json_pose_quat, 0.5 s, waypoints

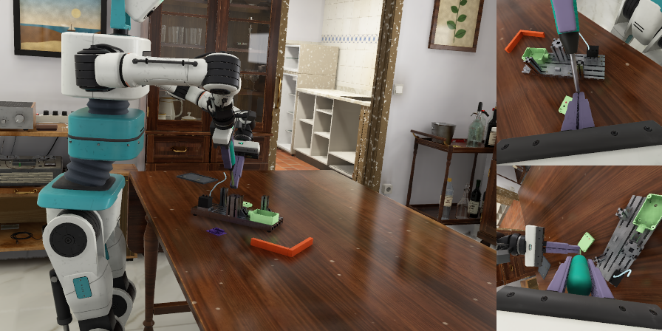R 408 126 946, 16 58 -80, -21 -77 -60, 37. L 435 217 839, -16 -59 -79, -97 26 0, 2. Base. Camera 319 -1540 1292, 9 97 -21, 99 -8 7
{"right": {"position": [0.408, 0.126, 0.946], "rotation": [0.313, -0.940, 0.127, -0.045], "gripper": 0.037}, "left": {"position": [0.435, 0.217, 0.839], "rotation": [0.256, 0.576, -0.751, 0.197], "gripper": 0.002}, "base": [0.000, 0.000, 0.000]}

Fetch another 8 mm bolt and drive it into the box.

{"right": {"position": [0.408, 0.129, 0.943], "rotation": [0.314, -0.941, 0.119, -0.049], "gripper": 0.000}, "left": {"position": [0.434, 0.217, 0.839], "gripper": 0.000}}
